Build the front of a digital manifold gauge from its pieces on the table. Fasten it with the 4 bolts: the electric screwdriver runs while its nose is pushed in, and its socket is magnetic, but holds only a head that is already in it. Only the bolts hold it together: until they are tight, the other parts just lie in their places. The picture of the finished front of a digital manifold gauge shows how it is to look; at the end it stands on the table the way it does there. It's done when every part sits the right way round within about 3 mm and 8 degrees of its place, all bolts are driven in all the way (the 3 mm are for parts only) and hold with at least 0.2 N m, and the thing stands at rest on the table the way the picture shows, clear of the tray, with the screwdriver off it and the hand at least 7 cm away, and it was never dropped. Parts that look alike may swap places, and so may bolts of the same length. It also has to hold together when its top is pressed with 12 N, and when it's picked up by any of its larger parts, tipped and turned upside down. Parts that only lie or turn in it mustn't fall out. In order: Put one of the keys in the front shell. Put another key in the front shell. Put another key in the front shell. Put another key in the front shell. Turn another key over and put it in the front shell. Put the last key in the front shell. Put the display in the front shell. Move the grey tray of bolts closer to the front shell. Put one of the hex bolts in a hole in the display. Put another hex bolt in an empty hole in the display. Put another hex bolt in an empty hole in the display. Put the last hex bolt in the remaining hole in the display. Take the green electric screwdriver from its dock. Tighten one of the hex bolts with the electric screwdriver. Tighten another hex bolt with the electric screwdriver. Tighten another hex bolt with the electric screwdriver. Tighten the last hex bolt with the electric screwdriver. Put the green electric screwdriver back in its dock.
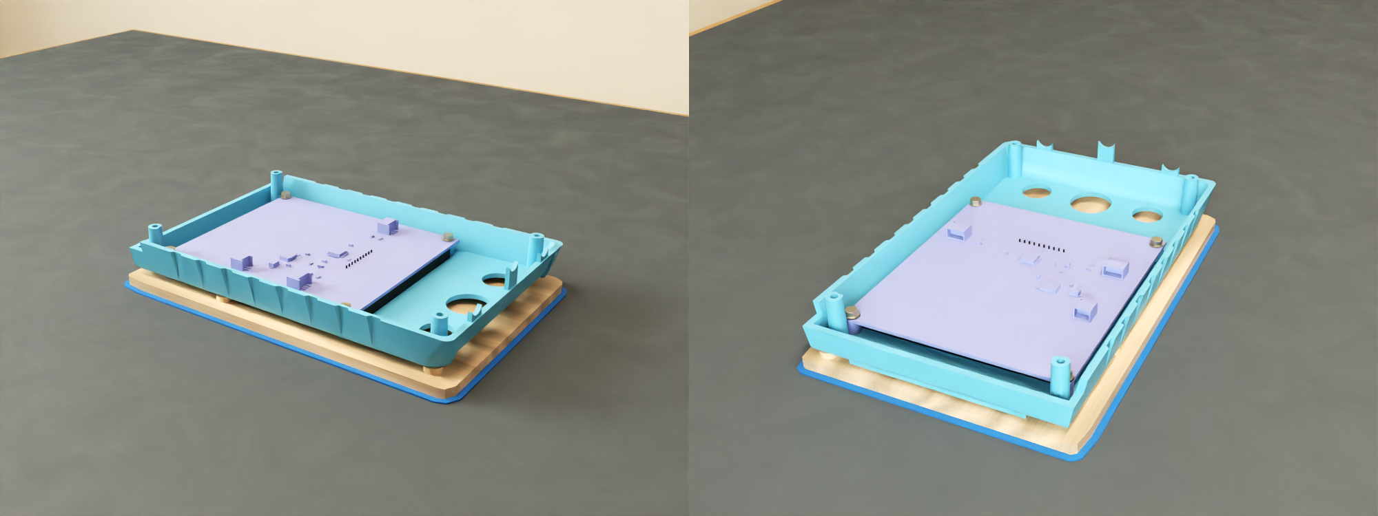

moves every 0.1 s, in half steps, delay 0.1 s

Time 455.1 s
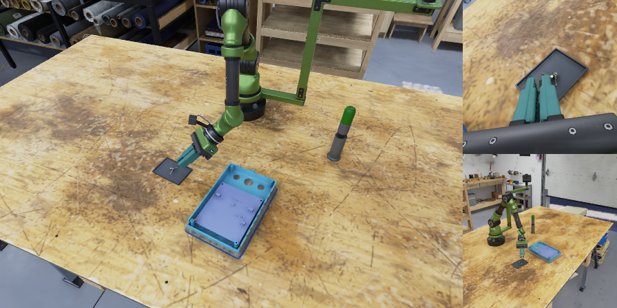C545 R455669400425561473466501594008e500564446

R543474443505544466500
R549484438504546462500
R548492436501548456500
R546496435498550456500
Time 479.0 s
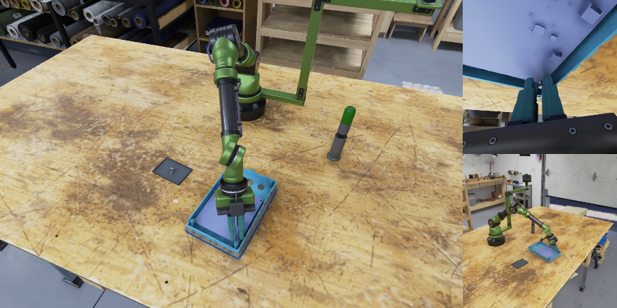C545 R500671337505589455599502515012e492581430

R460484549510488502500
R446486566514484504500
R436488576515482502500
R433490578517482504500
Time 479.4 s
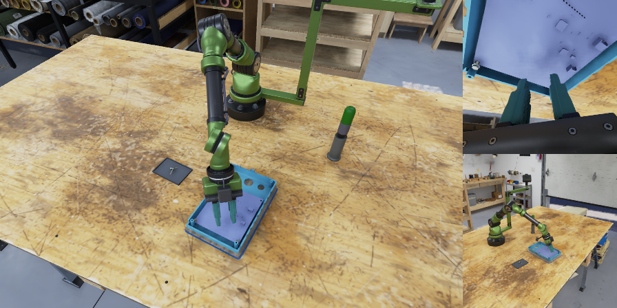C545 R491668348507592462597503524030e486577436

R435492577517482504500
R436494576517482504500
R433496578517482504500
R433498578517482507500
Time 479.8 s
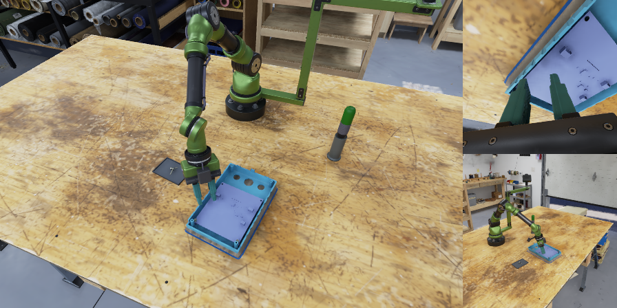C545 R477667364508596474593502537030e478573445

R434498580517482507500
R434500580517482507500
R433502578515482508500
R433504578515482508500
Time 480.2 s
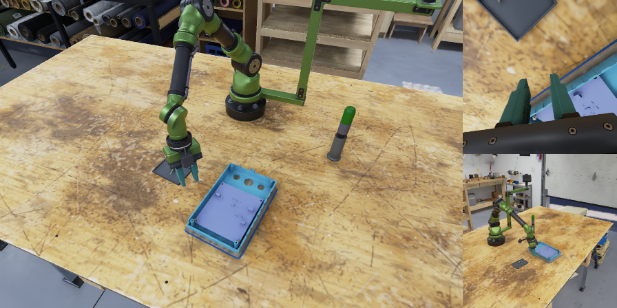C545 R463666381506599487587501549030e474569453

R436506578515482508500
R438506571512484508500
R444506563512486508500e486498523
R461512543510490505500
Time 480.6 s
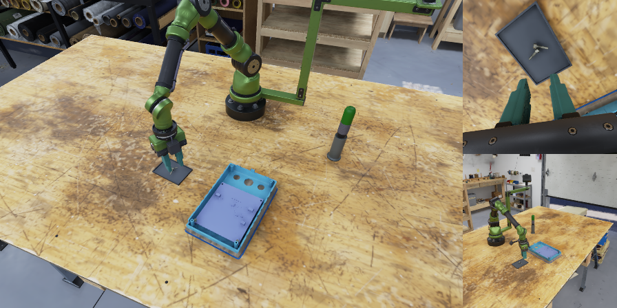C545 R448668399501600498579501561030e471567461

R483520523505494503500
R494516508
R499506501
hold
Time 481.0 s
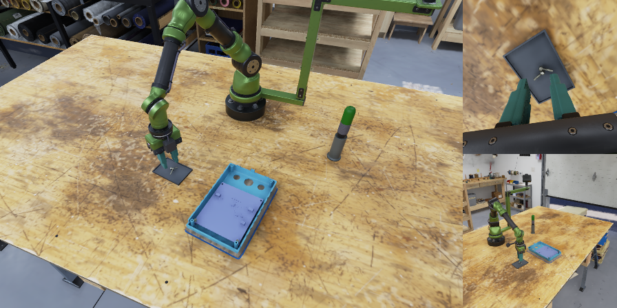C545 R445670402500600500578500563030e469568461

hold
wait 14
R504504502500500500496
R510512505
R515518508
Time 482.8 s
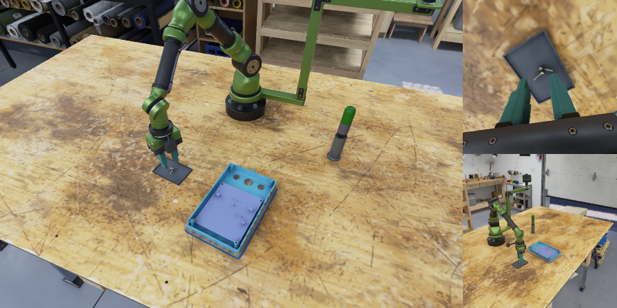C545 R446671402500600500578500563030e469568461

R522524510500500500496
R521526508
R518524508499500499496
R510520505
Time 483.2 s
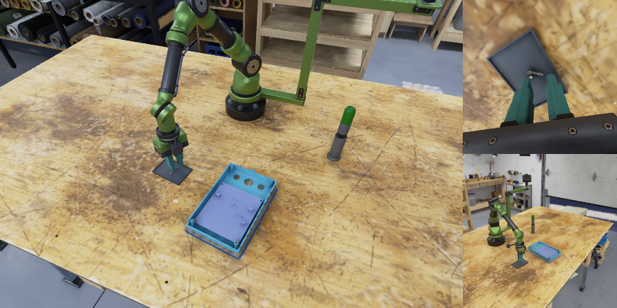C545 R450677404500600500578500563018e470568460

R503516500500500500496
R497512497
R492504494500500500496
R491504492
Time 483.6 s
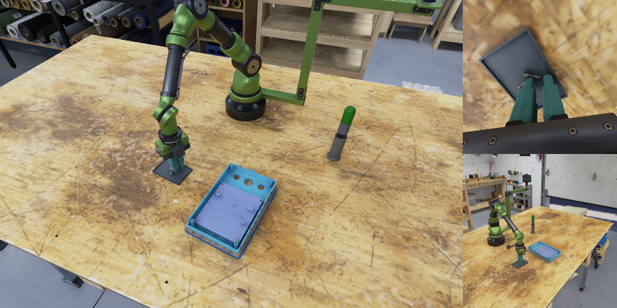C545 R450678404500600499578501563010e469569459

R491504492501500499497
R492500494500500500540
R495492497500500500540
R490480495500500500540
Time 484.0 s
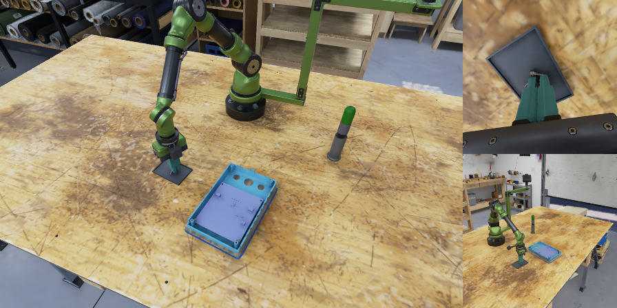C545 R449678402500600500578500563004e468570458

R482470489500500500540
R478468487500500500540
R481474488500500500537
R486482491
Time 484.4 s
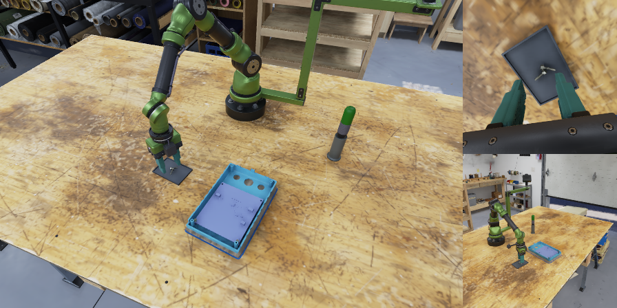C545 R445672400500600500578500563048e468570459

hold
hold
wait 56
R500500500500500500496
R501498504
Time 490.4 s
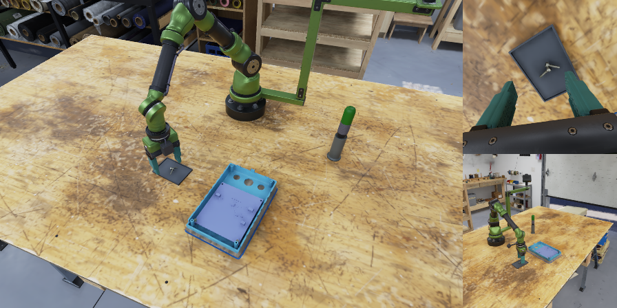C545 R444671399500600500578500563069e468570459

R505498509
R509498510500500500496
R509500510
R505500509501500499496
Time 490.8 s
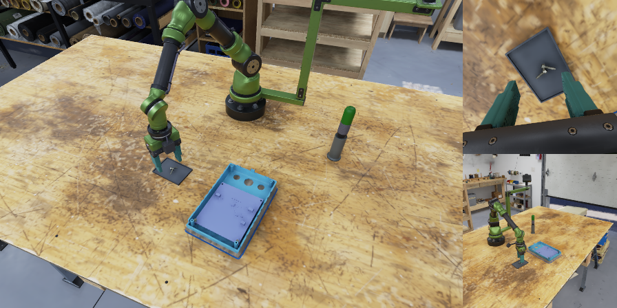C545 R445671401500600500578500563061e469569460

hold
R500498500500500500496
hold
R501500499500500500496
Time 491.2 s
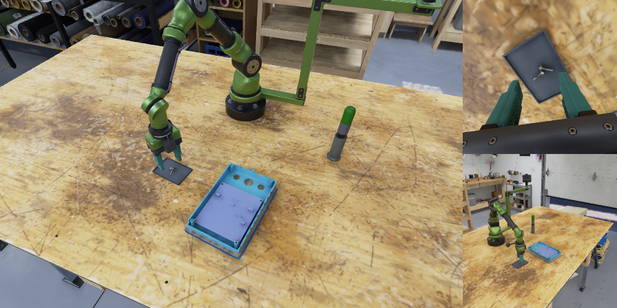C545 R446670402500600500578500563053e469568461

hold
R500500500500500500496
hold
R500500500500500500496
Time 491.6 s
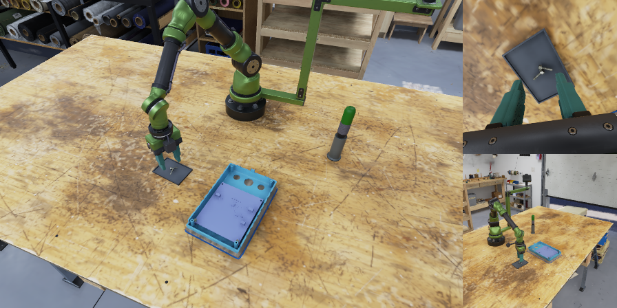C545 R446670402500600500578500563045e469568461

hold
R500500500500500500496
hold
R500500500500500500496
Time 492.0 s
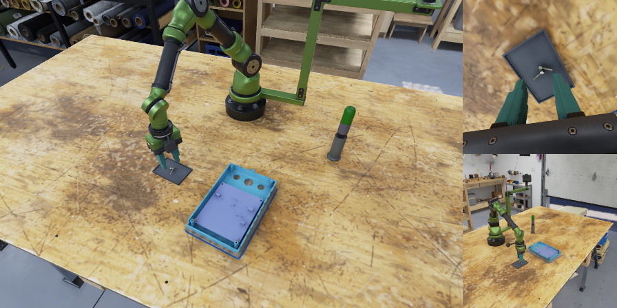C545 R446671402500600500578500563037e469568461

hold
R500500500500500500497
hold
hold
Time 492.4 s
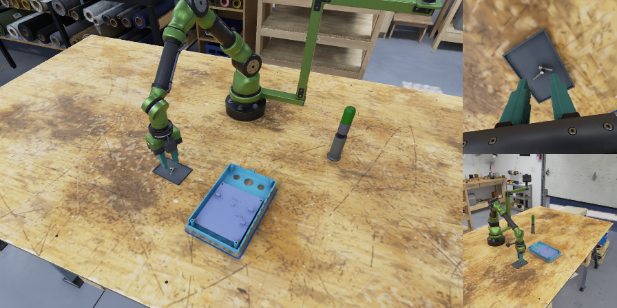C545 R446671402500600500578500563030e469568461

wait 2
R500500500500500500496
R504506502
R511512506500500500496
R518520508
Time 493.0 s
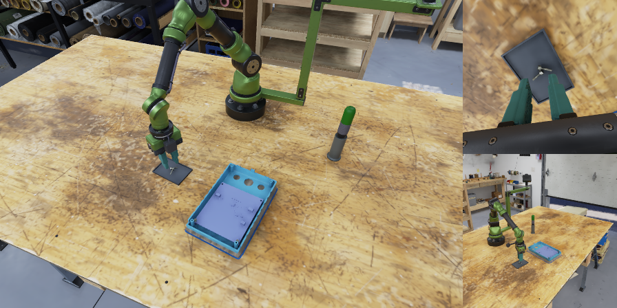C545 R446671402500600500578500563022e469568461

R521524508500500500496
R519524507
R517522507500500500496
R508518503
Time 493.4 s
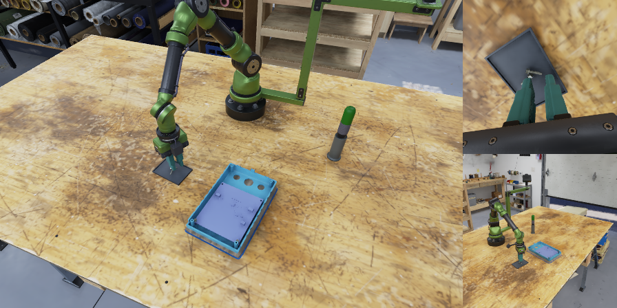C545 R451677404500600500578500563014e470568460

R500514500500500500496
R495508497
R490504495500500500497
R489502494
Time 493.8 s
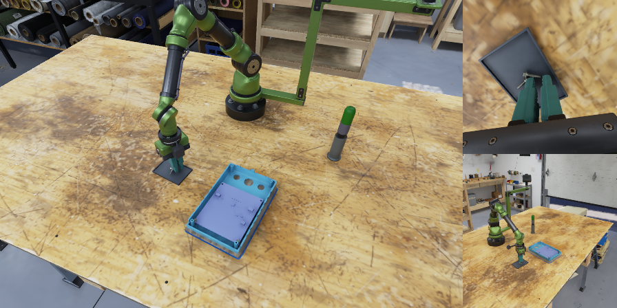C545 R450679403500600500578500563005e469570459

R489500491500500500497
R493494493
R496486496500500500540
R489476494500500500540
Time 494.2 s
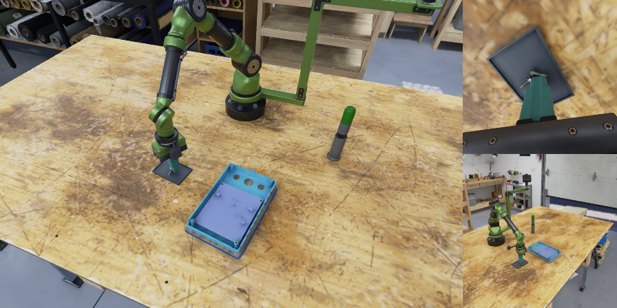C545 R448677402500600500578500563000e468570458

R479468489500500500540
R478468487500500500540
R482474489500500500540
R489484494500500500540
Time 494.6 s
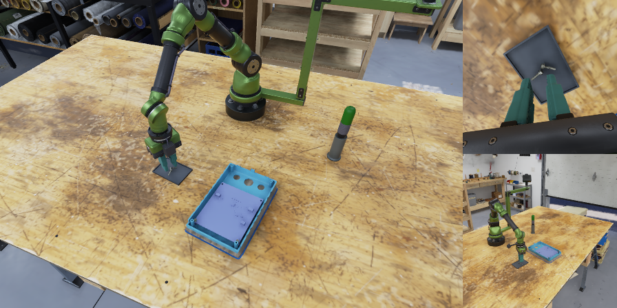C545 R444671400500600500578500563036e468570459

R495494497500500500534
hold
hold
hold
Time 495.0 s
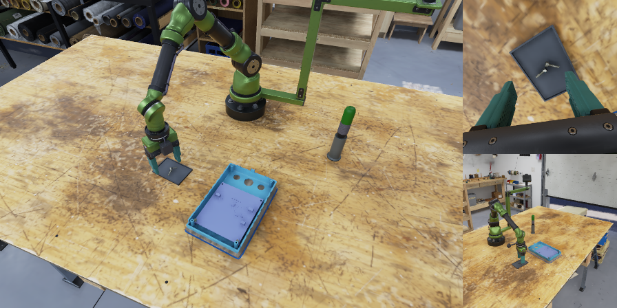C545 R444670399500600500578500563070e468570459

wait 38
R500500500500500500496
R501494501500504500500
R504488504500510500500
R504488510500528500500
R503492516500546500496
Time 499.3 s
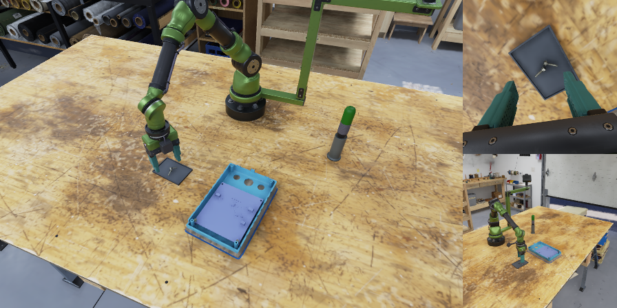C545 R444669400500600500583500555066e470568460

R506496519500556500500
R507502520500556500496
R506508516500542500500
R501516510500524500496
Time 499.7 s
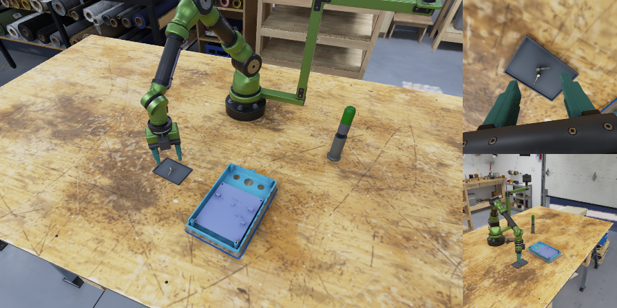C545 R445669404500600500597500523058e473566461

R501514504501512499500
R500506503501504499496
hold
R500500500500498500496
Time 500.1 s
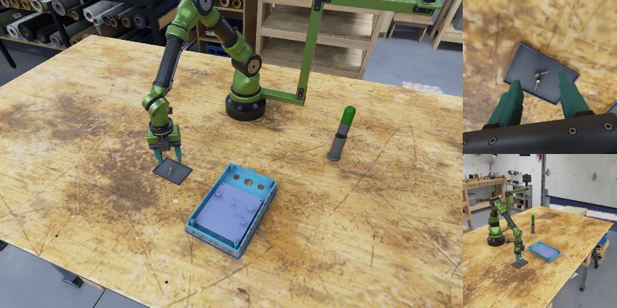C545 R445671405501600500599499515050e473566460

hold
R500500500500500500496
R500500500
R500500500500500500496
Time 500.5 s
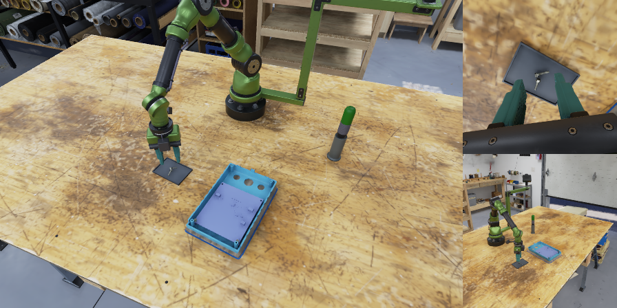C545 R445671405501600500599499516042e473566460

hold
R500500500500500500496
hold
R500500500500500500496
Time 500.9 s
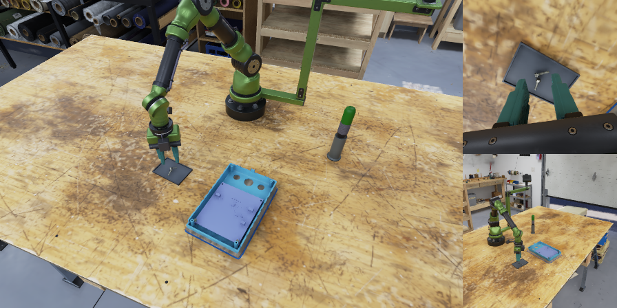C545 R446671405501600500599499516034e473566460

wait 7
R500500500500500500496
R497506500497500503500
R490514501496500504500
R484520500493500504500
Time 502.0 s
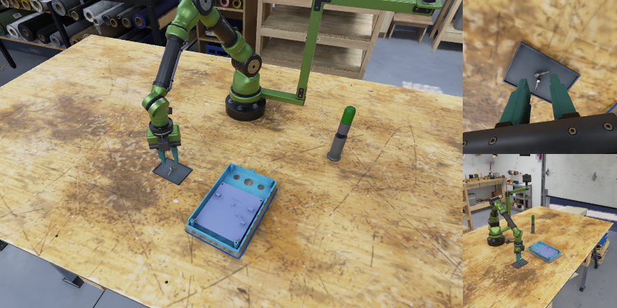C545 R445671405499600499599501516030e473566460

R482526500490500504500
R480528499488500505496
R477528499490500506500
R483526499491500505496
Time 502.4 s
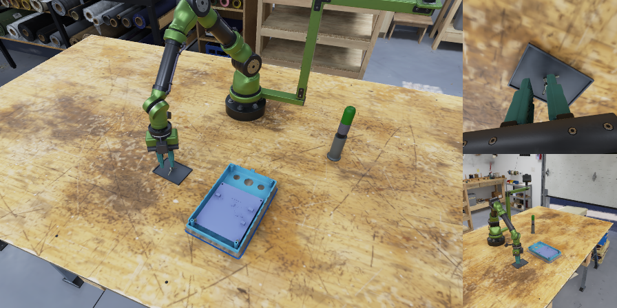C545 R441677405496600492599505516022e470568460

R490522501
R500522503499500501496
R508522506
R514516504501500501496
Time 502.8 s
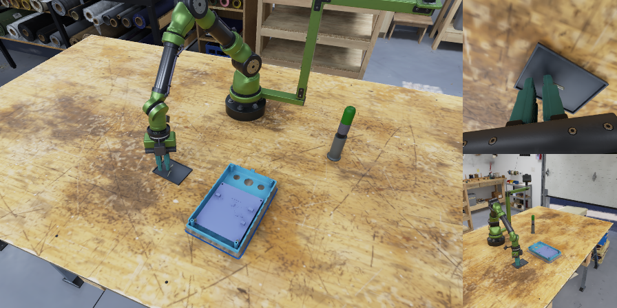C545 R439680404494599489599507516014e469569461

R517510504e499502499
R518510505501500499497
R521508505502500496540
R520498504500500497540
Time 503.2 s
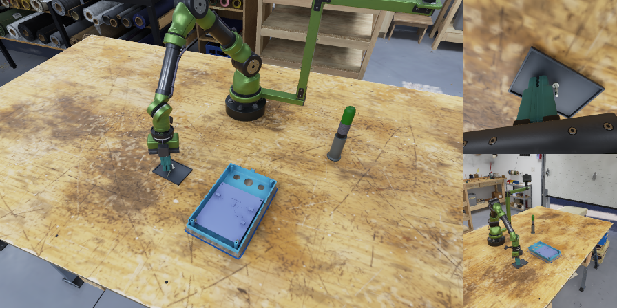C545 R441680405493599489598509516001e469568461

R521484503500500497540
R518470500501500499540
R524462500501500499540
R528466502500500500540
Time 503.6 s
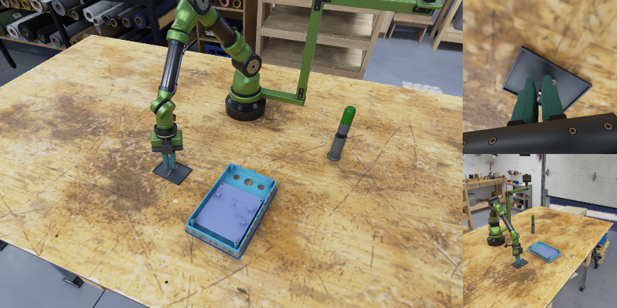C545 R444677405494599489598508516019e472566462

R524472503500500500536
R514482501
R506492500
hold
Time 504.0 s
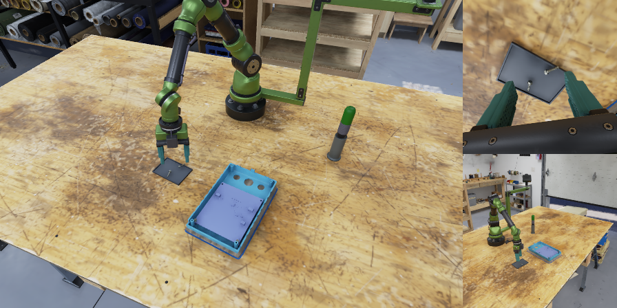C545 R449671406494599489598508516069e476562465

R500500500
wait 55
R500500500500500500496
R500494500501504499500
R500486500504510499500
R497486500513524497500
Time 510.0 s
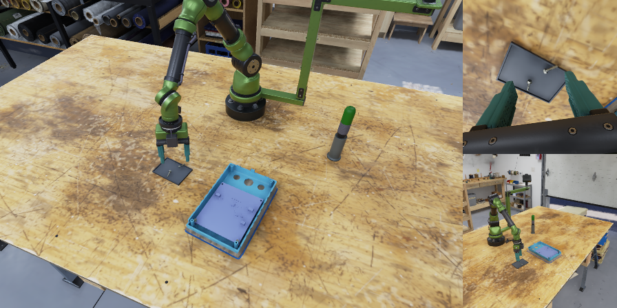C545 R449670406495599490599507514069e477562465

R496492498523538496496
R495500497530550492500
R495500497533558489496
R495502497536562487500
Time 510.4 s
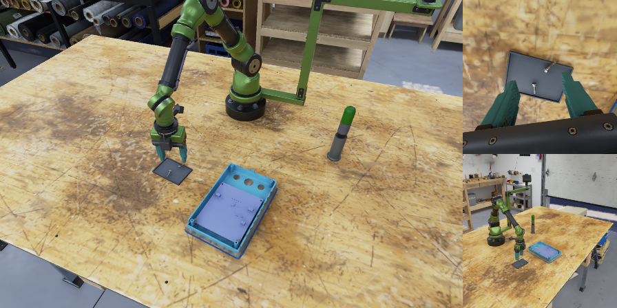C545 R448669405501599512598502479057e476567455

R495502497535562485496
R496504498531562481500
R496502498528562478496
R495502497527562473500
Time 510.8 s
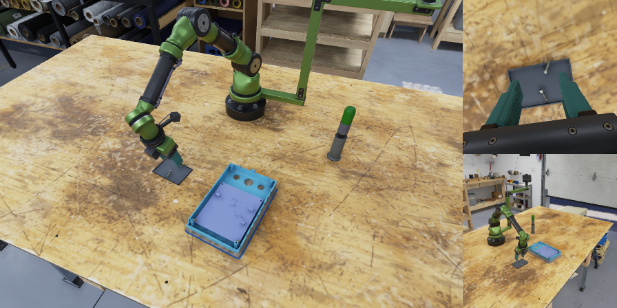C545 R447669405520594529582500442049e471575447

R495502497523560472496
R495504497520556471500
R496504498517552474496
R497510500514538482500
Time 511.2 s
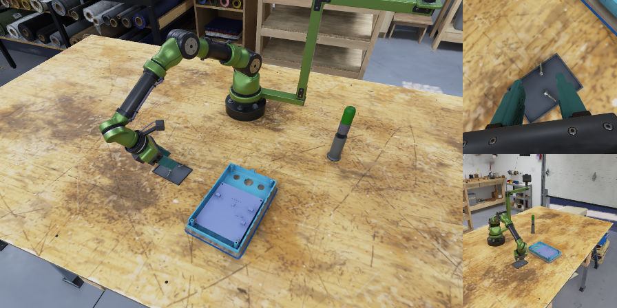C545 R446670404551581528550499413041e463589442

R500516500508520491496
R500514500502508496500
R500506500499502499496
R500502500500500500500
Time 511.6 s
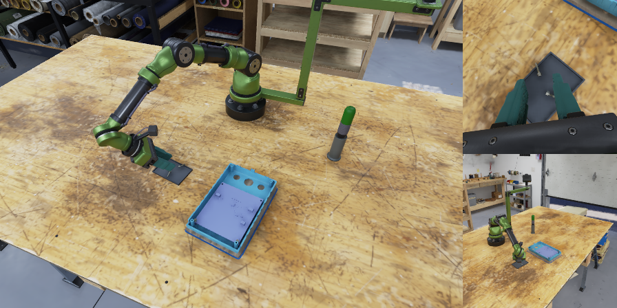C545 R446672404560576524537500407033e458595442

R500500500500500500496
hold
R500500500500500500496
R500500500
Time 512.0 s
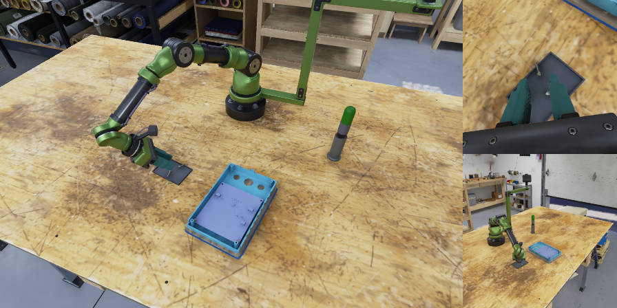C545 R446672404560576524537500407025e458595442

R500500500500500500496
hold
R500500500500500500496
hold
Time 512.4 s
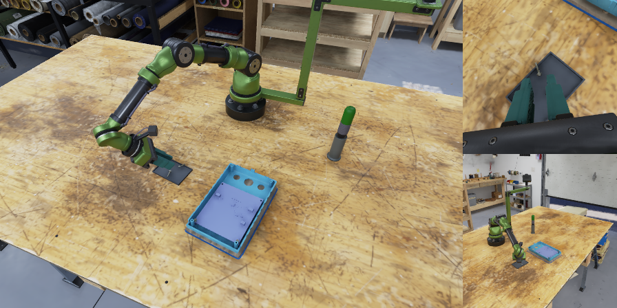C545 R446672404560576524537500407017e458595442

R500500500500500500496
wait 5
R500500500500500500503
hold
hold
hold
